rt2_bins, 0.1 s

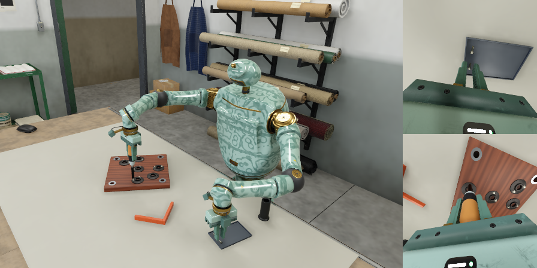R 653 -202 163, 1 0 -100, 0 -100 0, 31. L 588 335 33, -1 0 -100, -96 27 1, 15. Base. Camera 1249 939 863, -61 -68 -42, -75 66 4

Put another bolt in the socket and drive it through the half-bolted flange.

0 128 128 128 128 128 128 254 128 128 128 128 128 128 221 128 128 128
